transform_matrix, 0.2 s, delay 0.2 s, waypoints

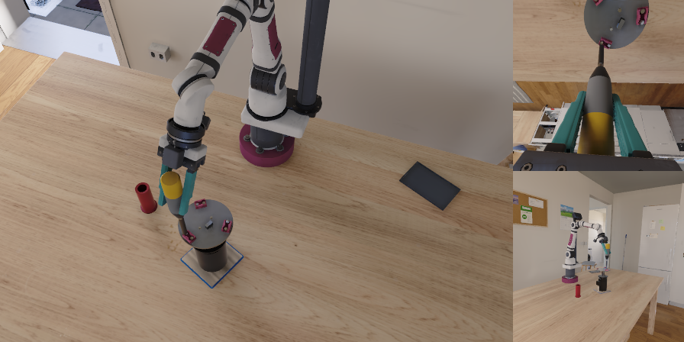R 466 -35 353, 49 -6 -87, 11 99 -1, 37. Camera 844 283 1118, -54 -20 -82, -34 94 -1
matrix: -0.862 0.113 0.494 0.466 0.096 0.994 -0.061 -0.035 -0.498 -0.005 -0.867 0.353; gripper: 0.037

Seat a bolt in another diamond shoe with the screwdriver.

matrix: -0.862 0.114 0.494 0.463 0.096 0.994 -0.061 -0.036 -0.498 -0.005 -0.867 0.350; gripper: 0.027
